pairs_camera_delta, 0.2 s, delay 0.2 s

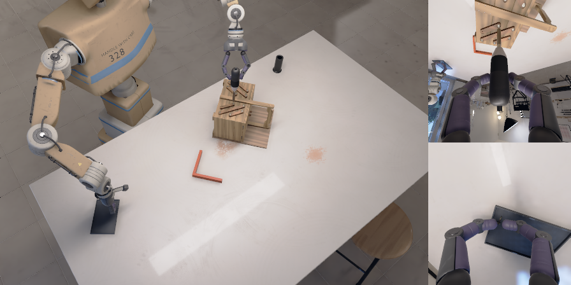R -419 249 1463, -3 44 90, 25 87 -42, 8, tips 0 -12 130, 0 12 130. L 85 -266 1411, 2 94 35, 100 -3 4, 28, tips 0 22 145, 0 -23 146. Base. Camera 2135, 0 -55 -84

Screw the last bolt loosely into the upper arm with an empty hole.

R: position x=+0 y=+5 z=+7 rotation rx=+0.1 ry=-0.3 rz=-0.4 grip=+1 thumb thumb_x=+0 thumb_y=+0 thumb_z=+0 index index_x=+0 index_y=+0 index_z=+0 | L: position x=+0 y=-1 z=-1 grip=-15 thumb thumb_x=+0 thumb_y=-27 thumb_z=-12 index index_x=+0 index_y=+41 index_z=-22 | base forward=+0 left=+0 turn_left=+0.0
